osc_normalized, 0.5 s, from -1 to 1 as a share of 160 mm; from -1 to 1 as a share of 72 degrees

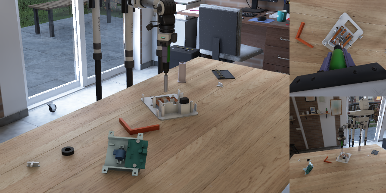R 647 -528 244, 1 0 -100, -35 94 0, 35. Base. Camera 1671 -1984 779, -57 73 -37, 79 62 0

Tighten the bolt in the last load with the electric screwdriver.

[-0.038, -0.043, -0.190, 0.000, 0.000, 0.000, 0.55, 0.000, 0.000, 0.000]
